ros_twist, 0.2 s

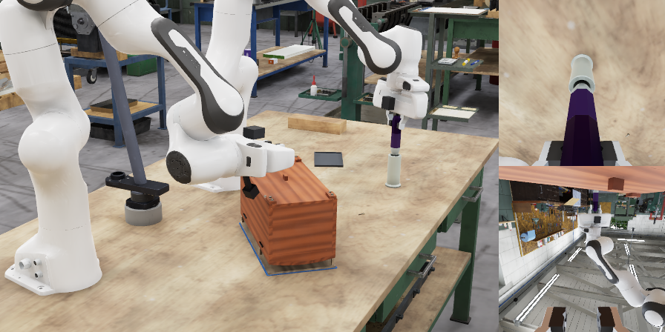R 425 -65 285, 25 96 -7, -97 25 -1, 25. L 515 573 197, -5 -8 -100, 85 -53 0, 28. Camera 1131 -1455 757, -46 83 -32, 88 48 -1

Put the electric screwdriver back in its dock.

right_twist: {linear: {x: 0.000, y: 0.000, z: 0.000}, angular: {x: 0.00, y: 0.00, z: 0.00}}
right_gripper: {position: 0.025}
left_twist: {linear: {x: -0.001, y: -0.002, z: -0.027}, angular: {x: 0.00, y: 0.00, z: 0.00}}
left_gripper: {position: 0.000}
